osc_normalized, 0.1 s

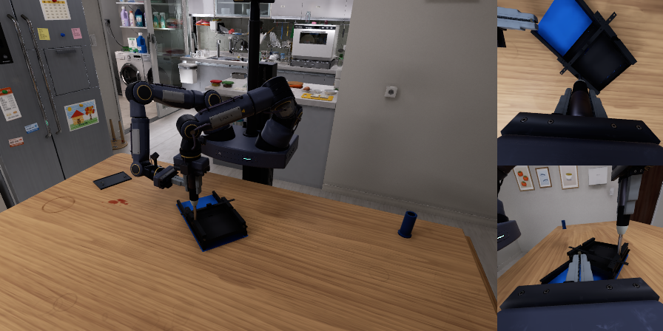R 451 -93 116, 1 100 -9, 100 -1 0, 2. L 577 21 191, 0 0 -100, 1 100 0, 32. Base. Camera 1300 501 723, -83 -32 -46, -37 93 3

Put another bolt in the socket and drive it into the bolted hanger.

[0.000, 0.000, 0.000, 0.000, 0.000, 0.000, 0.90, 0.001, 0.000, 0.041, 0.000, 0.000, 0.000, 0.60, 0.000, 0.000, 0.000]
